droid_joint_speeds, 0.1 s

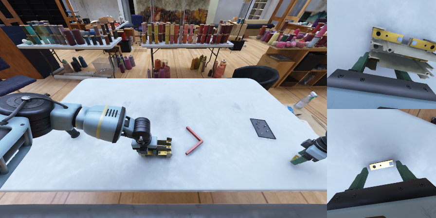R joints 99 77 -112 59 107 -58 -51, 392 -696 25, 1 0 -100, -49 87 -1, 79. L joints 108 23 -116 104 -102 64 -96, 418 85 35, 0 0 -100, -2 -100 0, 67. Torso joints 444. Base. Head 0 45. Camera 174 0 599, 71 0 -71, 0 -100 0

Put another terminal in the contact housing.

[-0.07, -0.05, 0.01, -0.07, 0.06, 0.04, -0.04, 0.28, 0.00, -0.03, -0.01, -0.02, 0.01, 0.03, 0.01, 0.26, 0.000, 0.000, 0.000, 0.00, 0.00, 0.00]
